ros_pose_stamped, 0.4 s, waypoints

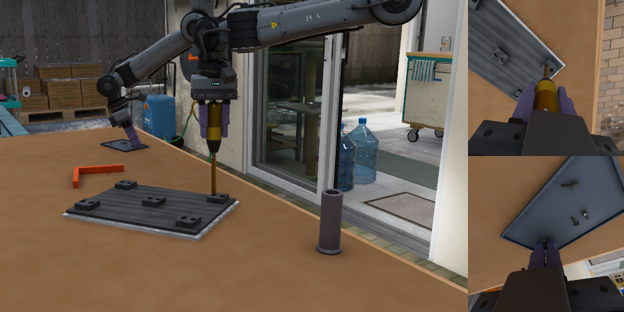R 229 -468 19, -38 8 -92, -19 -98 0, 7. L 167 147 175, 0 -1 -100, -98 18 0, 35. Base. Camera 517 1144 400, -36 -90 -26, -93 37 1
right_pose: {position: {x: 0.2294, y: -0.4682, z: 0.0194}, orientation: {x: -0.976, y: 0.093, z: 0.195, w: 0.020}}
right_gripper: {position: 0.0073}
left_pose: {position: {x: 0.1674, y: 0.1473, z: 0.1753}, orientation: {x: 0.640, y: -0.768, z: 0.002, w: 0.001}}
left_gripper: {position: 0.0352}
base: {forward: 0.0000, left: 0.0000, turn_left: 0.000}

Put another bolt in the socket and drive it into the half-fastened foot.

right_pose: {position: {x: 0.2289, y: -0.4678, z: 0.0174}, orientation: {x: -0.977, y: 0.093, z: 0.192, w: 0.020}}
right_gripper: {position: 0.0003}
left_pose: {position: {x: 0.1687, y: 0.1479, z: 0.1771}, orientation: {x: 0.640, y: -0.768, z: 0.002, w: 0.002}}
left_gripper: {position: 0.0257}
base: {forward: 0.0001, left: -0.0006, turn_left: 0.000}
